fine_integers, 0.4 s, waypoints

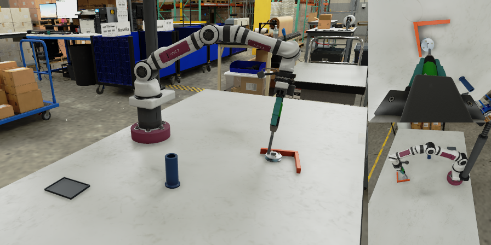R 514 53 137, -7 -24 -97, 10 -97 24, 27. Camera 748 -943 504, -49 80 -35, 86 51 -3
51355,5304,13673,28924,1378,-1237,2653

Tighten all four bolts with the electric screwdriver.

51951,7831,12906,27168,1329,-1699,0
